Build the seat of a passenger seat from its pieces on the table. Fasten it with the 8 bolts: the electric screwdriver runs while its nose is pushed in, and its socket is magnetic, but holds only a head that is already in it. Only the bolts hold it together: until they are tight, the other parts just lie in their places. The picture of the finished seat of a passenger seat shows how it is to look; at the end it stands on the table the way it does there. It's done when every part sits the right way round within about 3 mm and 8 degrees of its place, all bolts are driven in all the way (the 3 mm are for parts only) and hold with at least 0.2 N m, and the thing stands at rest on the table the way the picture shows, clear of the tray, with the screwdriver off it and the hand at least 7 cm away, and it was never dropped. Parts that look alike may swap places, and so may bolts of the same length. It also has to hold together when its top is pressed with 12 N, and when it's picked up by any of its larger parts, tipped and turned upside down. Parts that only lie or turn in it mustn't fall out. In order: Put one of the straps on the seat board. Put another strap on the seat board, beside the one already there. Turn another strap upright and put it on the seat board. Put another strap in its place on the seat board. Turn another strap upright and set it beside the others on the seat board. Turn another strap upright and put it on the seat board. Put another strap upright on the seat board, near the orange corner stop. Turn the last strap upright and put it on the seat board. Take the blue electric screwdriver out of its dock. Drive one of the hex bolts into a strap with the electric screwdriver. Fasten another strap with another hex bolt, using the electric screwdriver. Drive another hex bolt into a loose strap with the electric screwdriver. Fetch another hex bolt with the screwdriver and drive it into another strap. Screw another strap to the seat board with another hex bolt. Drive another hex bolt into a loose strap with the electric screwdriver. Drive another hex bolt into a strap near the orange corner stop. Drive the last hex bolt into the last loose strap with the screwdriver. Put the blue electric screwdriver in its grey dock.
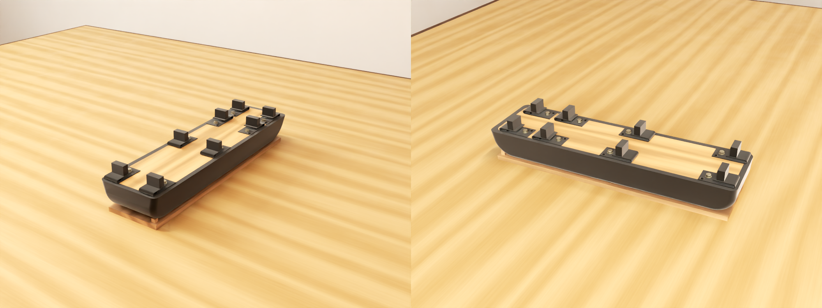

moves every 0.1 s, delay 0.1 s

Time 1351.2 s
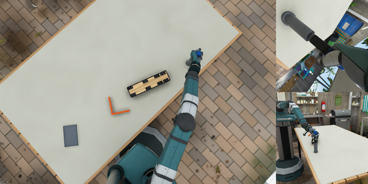C584 R610803349584525548447522582000t536563602i520535571m506537568e556725237

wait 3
R500500500500500500500t499502500i500502499m500503496
Rt499493507i500500513m500500502
Rt494470521i501514541m499509530
Rt488449523i504548554m499534550
Rt484442514i504565540m499566548
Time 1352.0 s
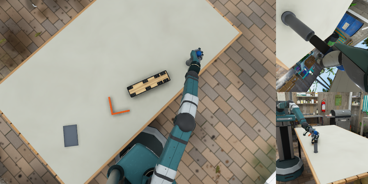C584 R610803349584524548447522582000t536554611i520534586m505536577e555725237

Rt485453502i500552514m499559527
Rt489471496i499527498m499531506
Ri498512496m500515499
hold
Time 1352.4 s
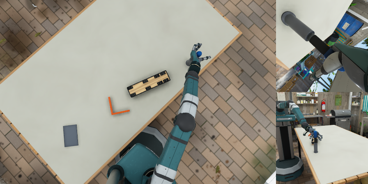C584 R610803349584525548447522582090t518494625i522599626m504599626e555725237

hold
hold
R497499498
R494498496
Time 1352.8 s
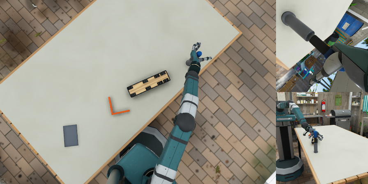C584 R610803349584525548447522582096t515488623i521602626m504606625e555725237

R491494495500499500500
R488489494500499500500
R488480494500499500500
R491472495500499500500
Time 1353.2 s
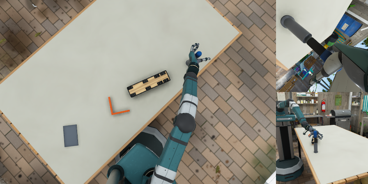C584 R606800347584525549446522581096t515488623i521602626m504606625e554720237

R495463496
R498458497
R498458498
R498463499
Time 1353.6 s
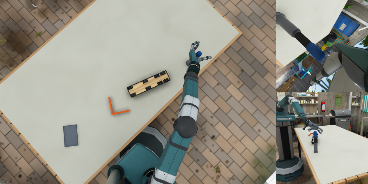C584 R603785345583525550445522581096t515488623i521602626m504606625e552707233

R499474499
R500484499500500500500
R501493499
hold
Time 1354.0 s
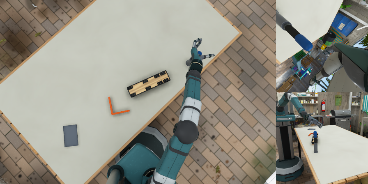C584 R603774345583525550445522581096t515488623i521602626m504606625e550699230

hold
R500500500
hold
hold
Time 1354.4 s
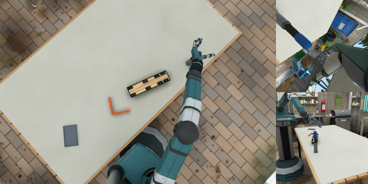C584 R603773345583525550445522581096t515488623i521602626m504606625e550698230

hold
hold
hold
hold
